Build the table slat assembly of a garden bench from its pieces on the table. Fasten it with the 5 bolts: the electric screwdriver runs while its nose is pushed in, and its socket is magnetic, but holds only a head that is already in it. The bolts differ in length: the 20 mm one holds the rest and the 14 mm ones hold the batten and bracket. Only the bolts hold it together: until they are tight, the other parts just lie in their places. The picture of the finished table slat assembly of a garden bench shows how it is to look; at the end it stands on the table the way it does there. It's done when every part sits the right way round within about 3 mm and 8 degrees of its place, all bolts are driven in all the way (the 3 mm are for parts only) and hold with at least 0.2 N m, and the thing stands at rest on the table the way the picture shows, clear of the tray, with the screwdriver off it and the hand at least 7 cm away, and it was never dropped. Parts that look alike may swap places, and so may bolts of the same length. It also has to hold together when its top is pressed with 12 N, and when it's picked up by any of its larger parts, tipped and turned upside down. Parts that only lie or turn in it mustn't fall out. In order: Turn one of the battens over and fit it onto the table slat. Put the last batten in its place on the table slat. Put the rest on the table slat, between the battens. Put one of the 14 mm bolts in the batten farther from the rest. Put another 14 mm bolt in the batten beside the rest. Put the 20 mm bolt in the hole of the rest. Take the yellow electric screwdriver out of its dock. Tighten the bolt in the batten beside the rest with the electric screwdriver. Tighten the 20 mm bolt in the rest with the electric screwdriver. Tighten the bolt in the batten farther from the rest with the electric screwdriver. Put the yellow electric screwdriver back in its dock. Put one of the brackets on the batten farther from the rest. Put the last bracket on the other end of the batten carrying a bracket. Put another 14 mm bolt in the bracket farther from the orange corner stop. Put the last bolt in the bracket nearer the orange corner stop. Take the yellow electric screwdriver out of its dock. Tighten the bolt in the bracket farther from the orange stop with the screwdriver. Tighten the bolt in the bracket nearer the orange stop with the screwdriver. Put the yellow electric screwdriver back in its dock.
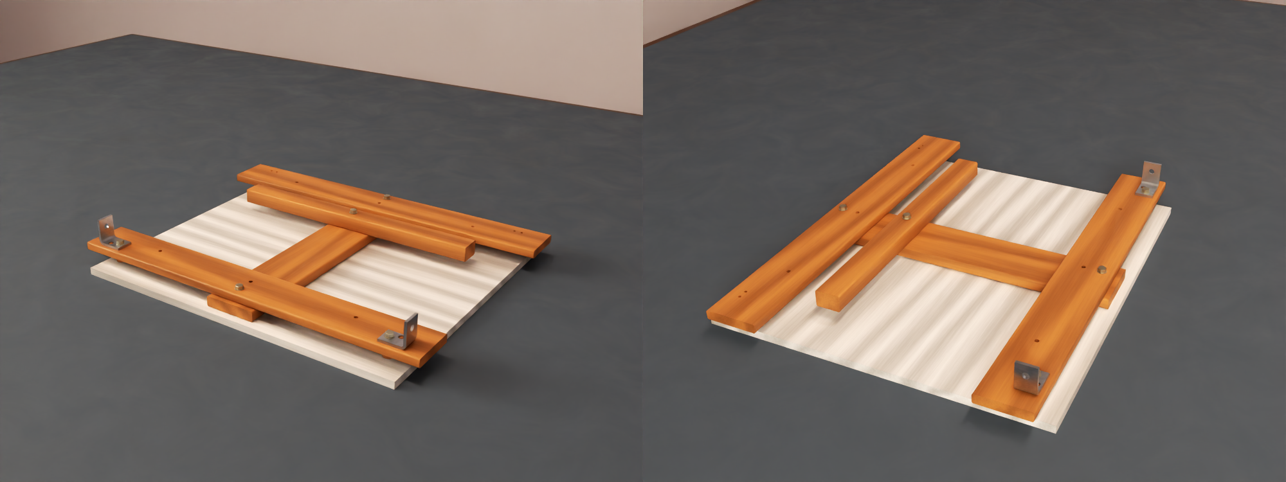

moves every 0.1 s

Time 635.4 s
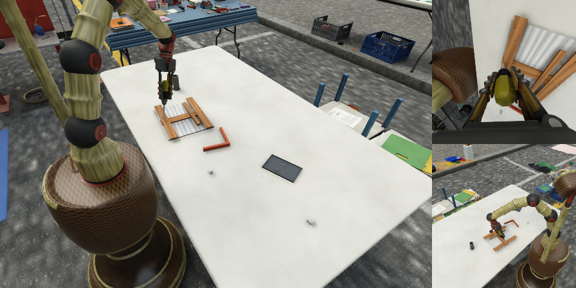C542 R432668526489591460568536563032e410544472

hold
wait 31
R500495502
R501493507501500500500
R502488517503500499500
R503483527505499499500
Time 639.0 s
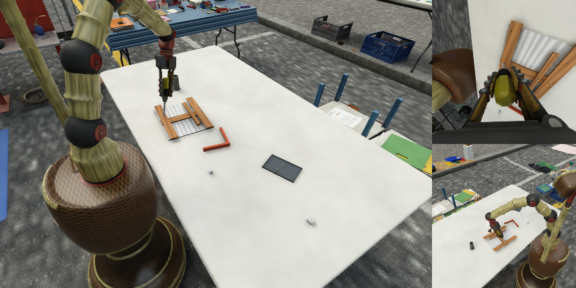C542 R433665531489592463569534564032e410544473

R504477536506499498500
R504475541507499498500
R505475543507499498500
R505475542508499498500
R505475542508499498500
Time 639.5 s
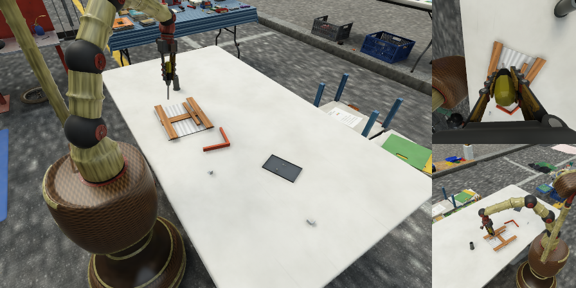C542 R435653554493596474568524569032e409547478

R505473543508499498500
R505474543507499497500
R505475543507500497500
R503478543508500498500
R501482544508499498500
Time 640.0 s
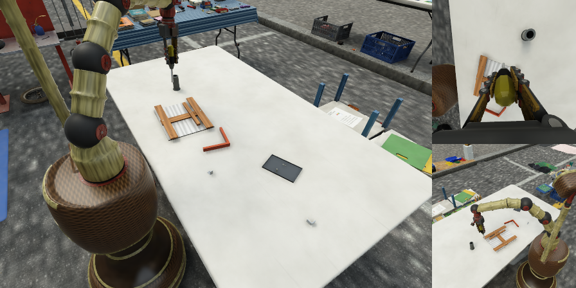C542 R437642577497599486568512572032e410552486

R498489545508499498500
R495496546508500498500
R494501544508500498500
R494502541507500498500
R495501531506500498500
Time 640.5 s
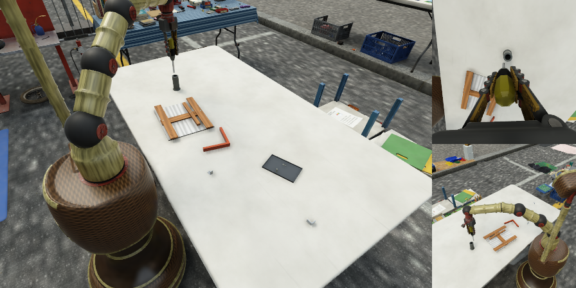C542 R435642601500600497568502573032e409565498

R496499518
R498497507503500499500
hold
hold
hold
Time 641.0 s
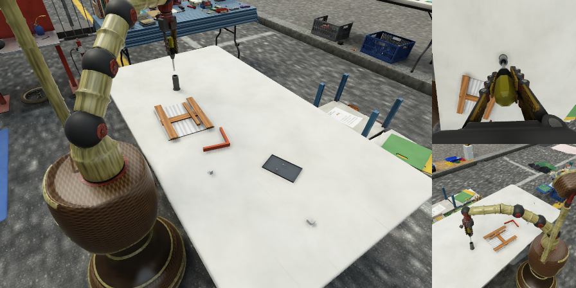C542 R434642604501600501568499573032e408568500

hold
hold
hold
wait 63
R500498498
R500500498
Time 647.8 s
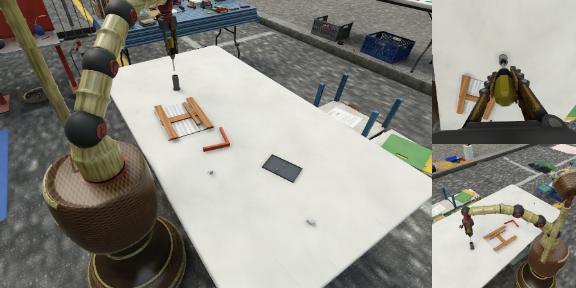C542 R434642605501600501568499573032e409568501

R500504498
R499510497
R499516497
R500523498
R500529499
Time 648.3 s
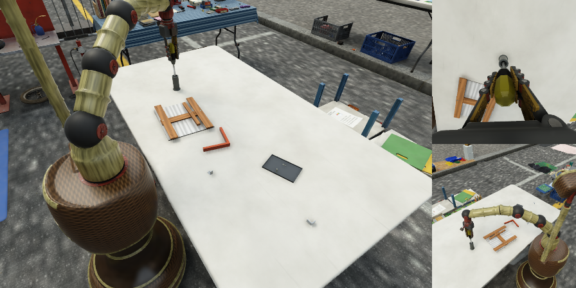C542 R434652604501600500568499573032e409569501

R500534498
R500532498
R499526498
R499519498
R499513498
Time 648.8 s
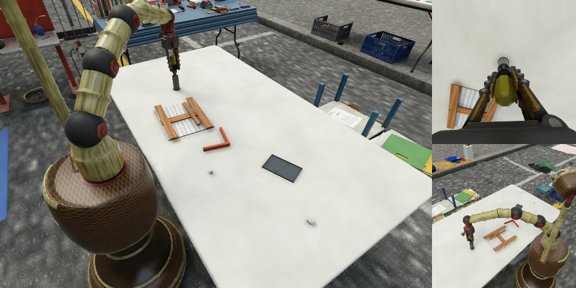C542 R434667604501600501568499573032e409573503

R499511498
R499508498
R500504498
R500500498
hold
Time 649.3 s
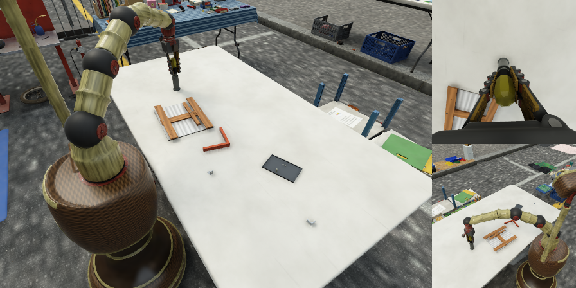C542 R434671604501600501568498573032e409574504

hold
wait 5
R499498498500500501518
hold
hold
hold
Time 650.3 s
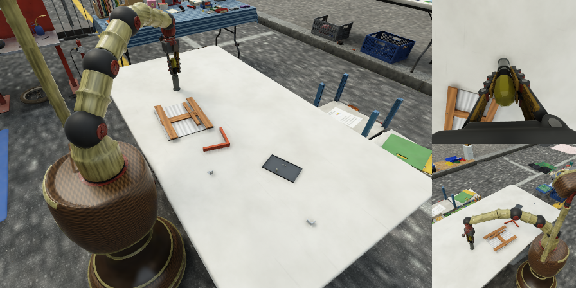C542 R434671604501600501568499573037e410575504

hold
R500499498
R500499498
R500494498
R500487499
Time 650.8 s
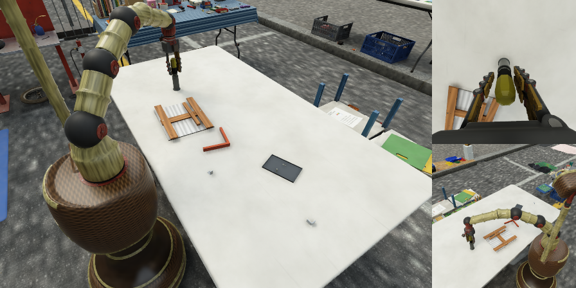C542 R434671604501600501568499573050e410575504

R500475499
R500464499
R500456498
R500453497
R499455498
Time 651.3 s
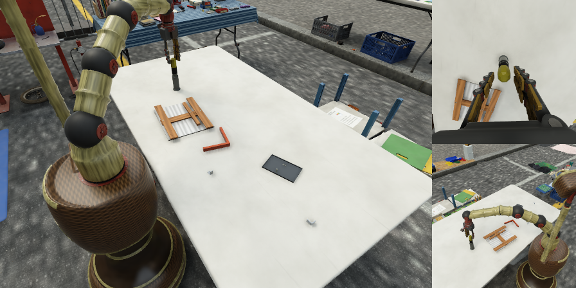C542 R434651604501600501568499573050e409569501

R499459498
R499470499
R499481498
R499491498
hold
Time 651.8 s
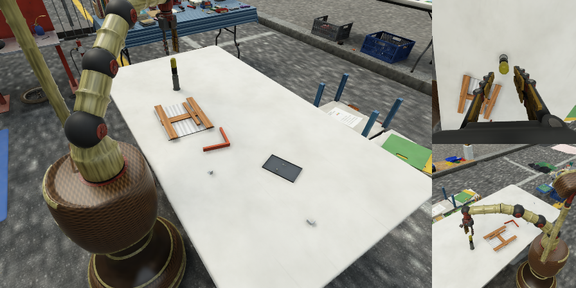C542 R434640604501600501568499573050e409568500

hold
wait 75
R501498496500500500484
R503497491
R508496483
R516495471
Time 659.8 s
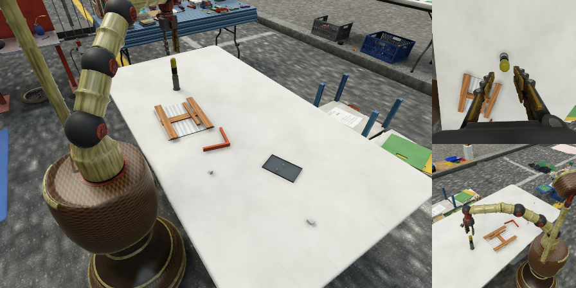C542 R436640601501600500568499573045e409565498

R522493461500501500500
R526493455
R527494453499501499500
R527497453499502499500
R526500453
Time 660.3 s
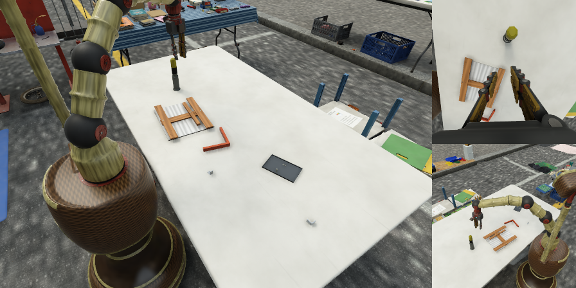C542 R449638579501600501570499572034e413549481

R526503453499501500500
R527506453499501500500
R527508453
R527508453499501500500
R527508454499502499500
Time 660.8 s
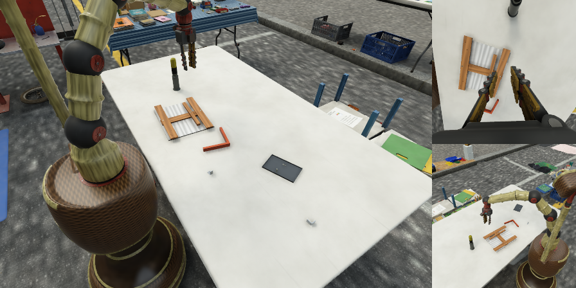C542 R464643555501600500571499571034e416541466

R528507454
R527507454499501500500
R527507454499501500500
R527509454
R527509454499502499500
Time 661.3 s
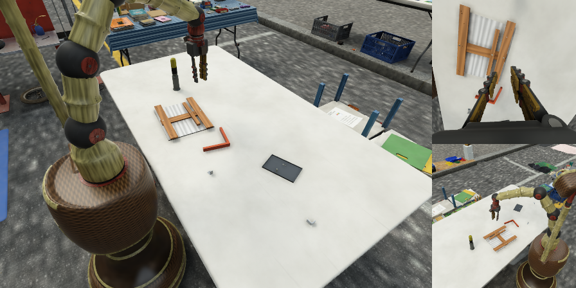C542 R479648532501600499572500569034e420537454

R527509455
R527509454
R527509453499501500500
R528507454499502499500
R528508454
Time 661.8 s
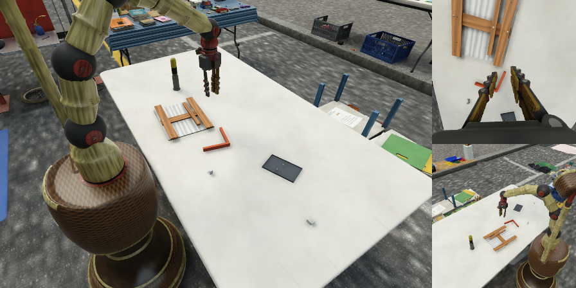C542 R493653509501600499574500567034e424535445

R527509454499501499500
R527509454499501500500
R528508455
R527508455499501499500
R527508454499502499500
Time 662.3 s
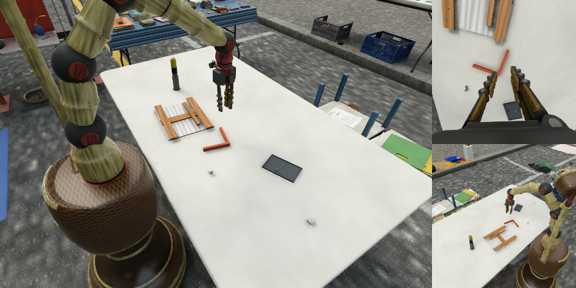C542 R508659485501600498575500566034e430536438

R527508453
R527509453
R527509454499502499500
R528508454
R528508454
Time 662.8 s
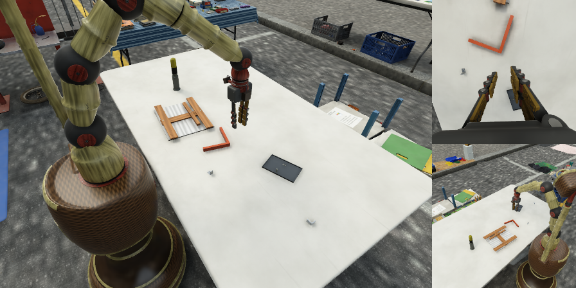C542 R523664461502600498577500563034e439539431

R528508454499501499500
R527509455499502499500
R527508455
R526509455499501500500
R527508454499501500500
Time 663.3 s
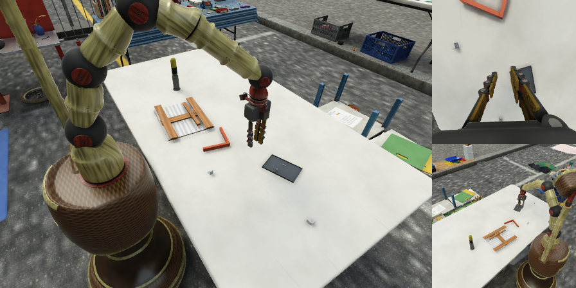C542 R538669438501600498579500562034e449544422

R528509455499502499500
R528510455
R527510455499501499500
R526509456499501499500
R526507456
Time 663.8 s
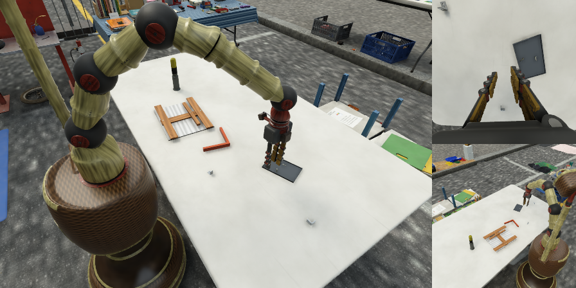C542 R553675414501600497580501560034e461552413

R526507456499501499500
R527507456499502499500
R526508456
R526508455499501499500
R526508455499501499500
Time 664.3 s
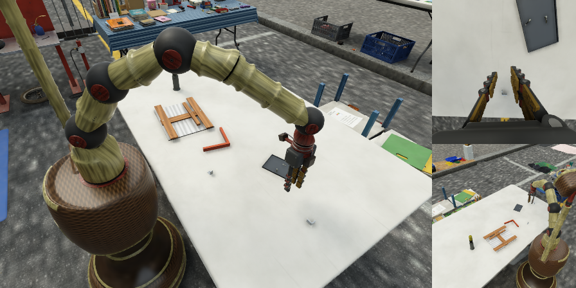C542 R568680390501600497581501558034e473563402

R526509455499502499500
R527508456
R525510459499501499500
R521512465
R513515477
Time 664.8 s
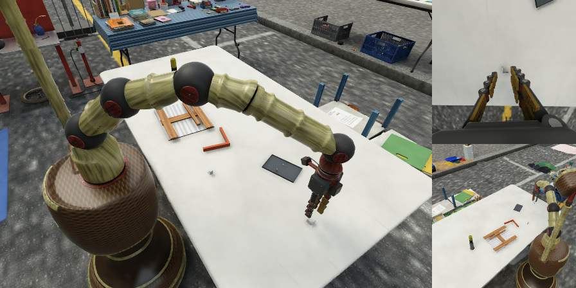C542 R582686368501600496583501556034e483580391

R507516487
R502511496
R500506500
R499501501
hold
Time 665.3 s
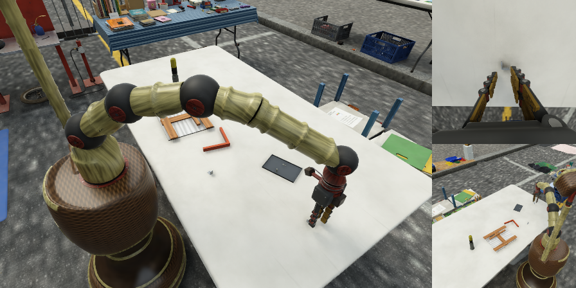C542 R584692364502600496583501556034e486586389

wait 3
R498498500500501500500
hold
hold
R499498501
hold
hold
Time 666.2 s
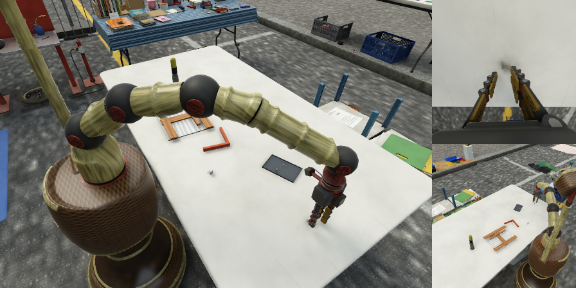C542 R584692364502600496583501556034e486586389

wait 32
R498498500
R498499499
R497499498
R496500497
R495500496
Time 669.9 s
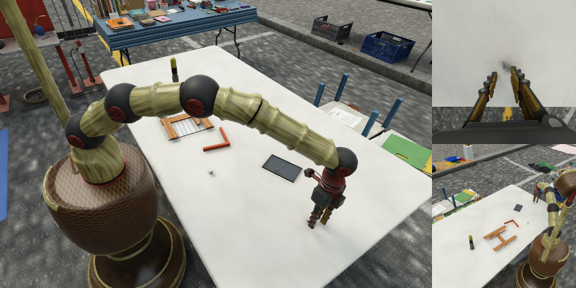C542 R583693363502600496583501556034e486586388

R495501496
R495501496
R495502496
R496501497
R497502498
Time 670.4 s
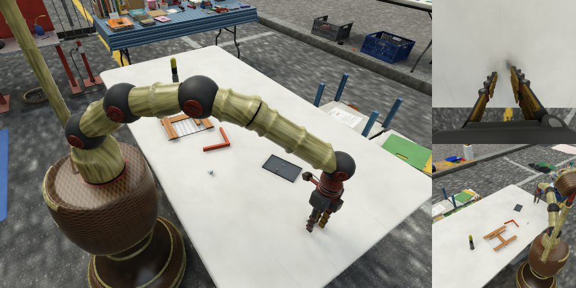C542 R582694361502600496583501556034e485585387

R498502500
R499502501
R499502501
R499503501
R498498500
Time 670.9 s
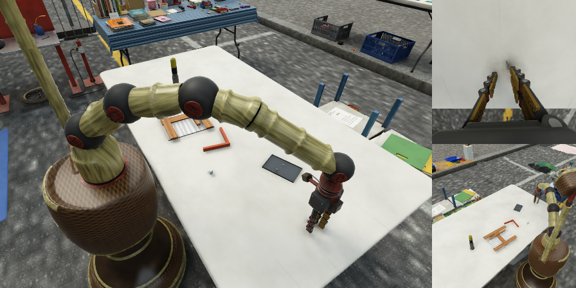C542 R582696361502600496583501556034e485586387

hold
hold
hold
hold
hold
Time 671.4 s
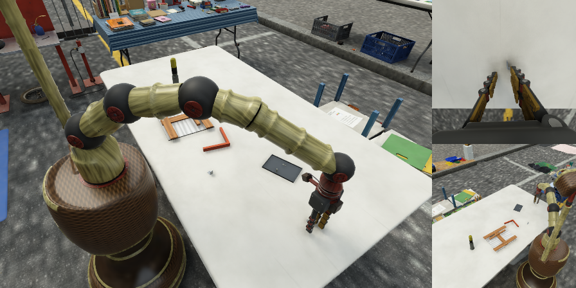C542 R582695361502600496583501556034e485586387

hold
R499499500
R500500499
R500500498
R500500498
R500500498
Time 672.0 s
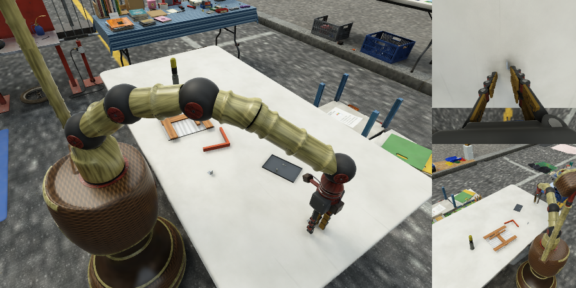C542 R582695360502600496583501556034e486587387

R500500498
R500501498
R500501498
R500500497
R500498497
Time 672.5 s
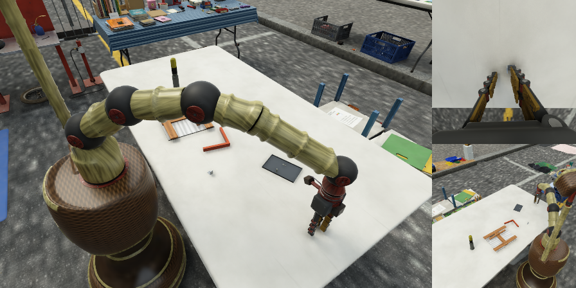C542 R583697359502600496583501556034e486589386

R500498497
R500499498
R501497497
R504490500
R511481507
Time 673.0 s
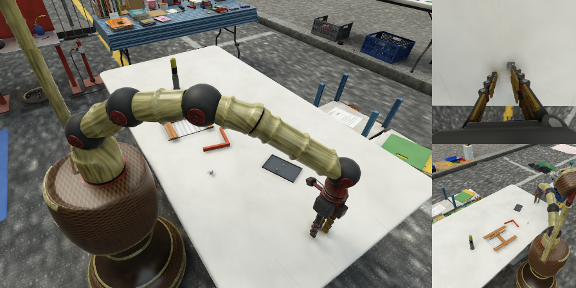C542 R585696358502600496583501556034e487590385

R513479510
R507487507
hold
hold
hold
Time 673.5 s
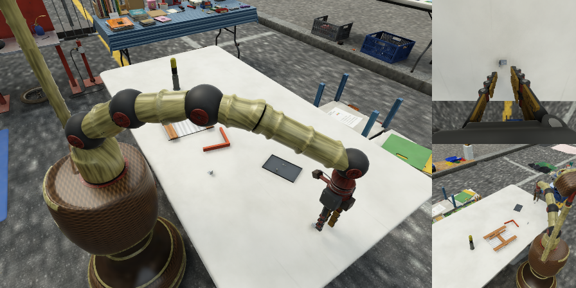C542 R589691360502600496583501556034e488591387

hold
R499498501
hold
hold
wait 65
B500497500
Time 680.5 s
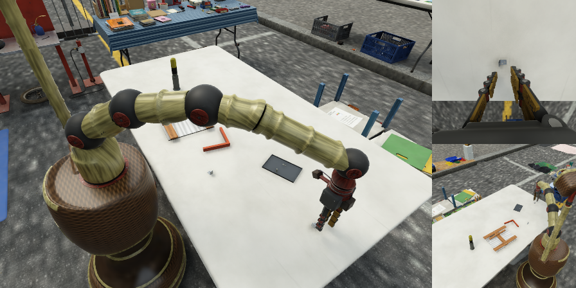C542 R589691360502600496583501556034e488591387

B500487500
B499476500
B499472500
B499479500
hold
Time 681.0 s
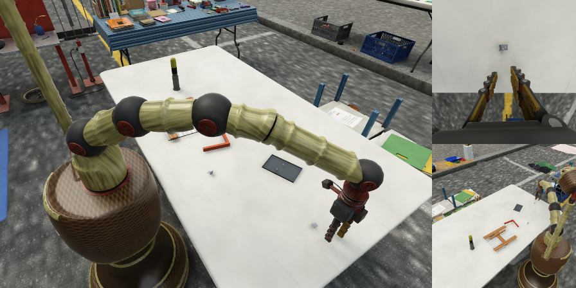C542 R594692350501600496583501555034e493592378

hold
hold
hold
hold
hold
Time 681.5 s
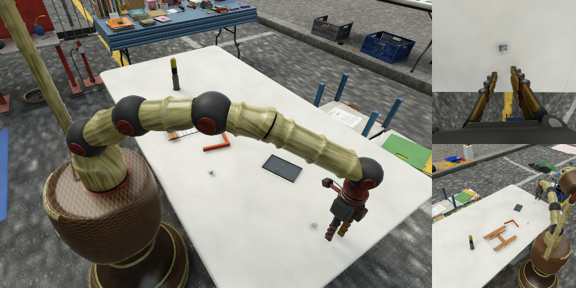C542 R594691351502600496583501556034e493591378

hold
hold
hold
hold
hold
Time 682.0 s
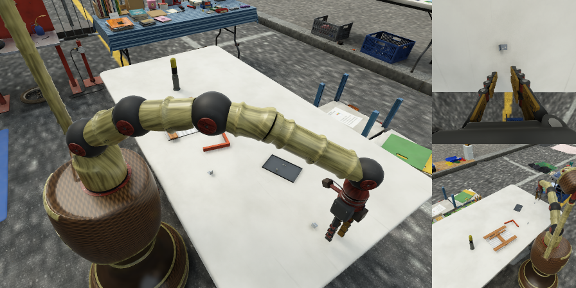C542 R594691351502600496583501556034e493591378

hold
hold
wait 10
R497498503
R495498506500500500496
R491498510501500500500
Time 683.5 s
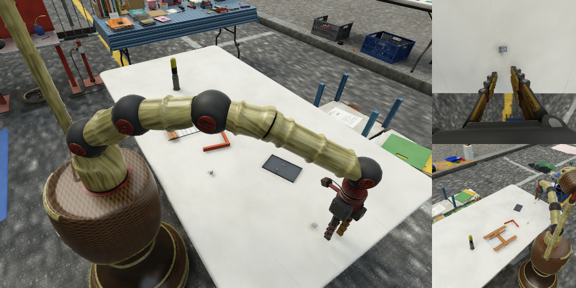C542 R593691353502600496583501556034e493590378

R487499514
R485499518502500501506
R484499520
R486499518502500501500
R488499515502500501500
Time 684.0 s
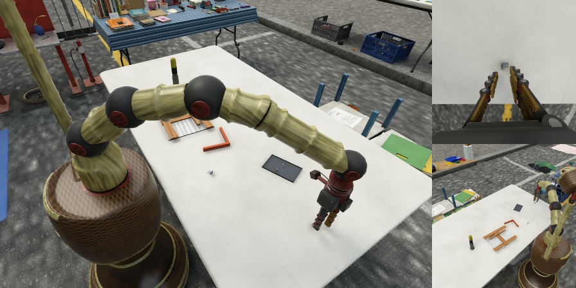C542 R586691362501600499583500556030e490583382

R490499510
R494499506
R497498503
hold
hold
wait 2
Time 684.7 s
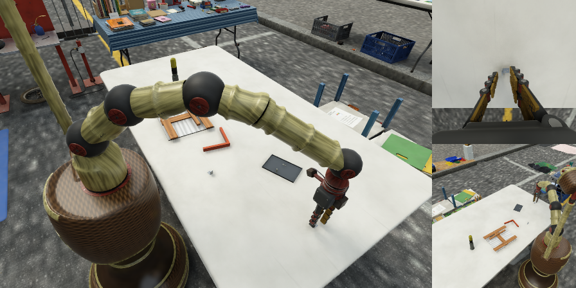C542 R584692364500600499583501556030e489581383

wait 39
R498498500500500500482
R498500500
R498502500
R498503500
R498503500
R498503500
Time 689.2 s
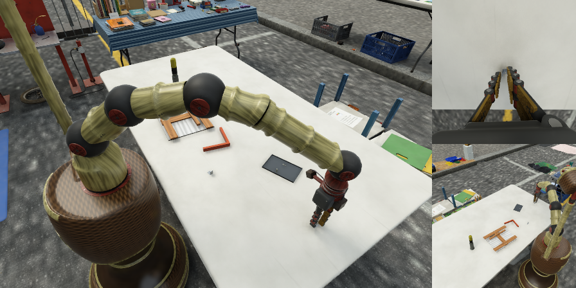C542 R584694364500600499583501556012e489582383

R498503500
R498503500
R497503499
R497504499
R498503500
